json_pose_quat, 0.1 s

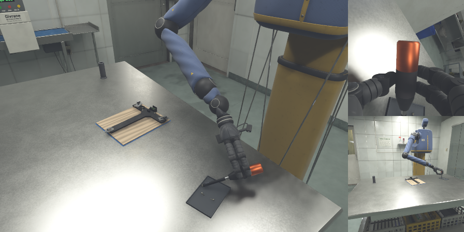R 541 189 72, 25 79 -56, 61 32 73, 27, tips 0 -26 176, 15 24 178, -15 24 178. Base. Camera 1064 523 669, -48 -69 -54, -82 57 0
{"arm": {"position": [0.541, 0.189, 0.072], "rotation": [0.049, -0.348, -0.810, -0.469], "gripper": 0.027, "thumb": [0.000, -0.026, 0.176], "index": [0.015, 0.024, 0.178], "middle": [-0.015, 0.024, 0.178]}, "base": [0.000, 0.000, 0.000]}

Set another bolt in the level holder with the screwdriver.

{"arm": {"position": [0.530, 0.162, 0.073], "rotation": [0.107, -0.258, -0.844, -0.458], "gripper": 0.012, "thumb": [0.000, -0.005, 0.168], "index": [0.015, 0.008, 0.173], "middle": [-0.015, 0.009, 0.172]}}
